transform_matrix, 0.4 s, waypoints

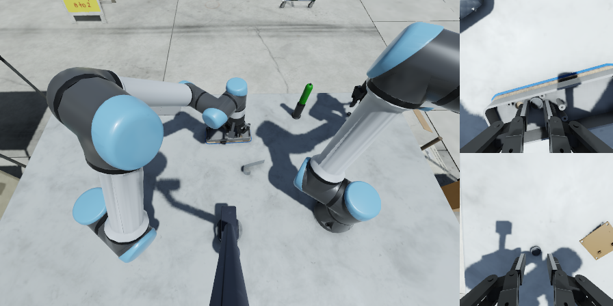R 555 -630 63, 0 0 -100, -98 -17 0, 35. L 431 -36 38, -3 0 -100, 24 97 -1, 24. Camera -96 -1 845, 46 -1 -89, -2 -100 0
right matrix: 0.173 -0.985 -0.003 0.555 -0.985 -0.173 0.000 -0.630 -0.001 0.003 -1.000 0.063; gripper: 0.035
left matrix: -0.971 0.238 -0.029 0.431 0.238 0.971 -0.001 -0.036 0.028 -0.008 -1.000 0.038; gripper: 0.024

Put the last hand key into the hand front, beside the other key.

right matrix: 0.182 -0.983 -0.005 0.556 -0.983 -0.182 0.005 -0.630 -0.006 0.004 -1.000 0.063
left matrix: -0.971 0.238 -0.017 0.428 0.238 0.971 -0.002 -0.033 0.016 -0.006 -1.000 0.073
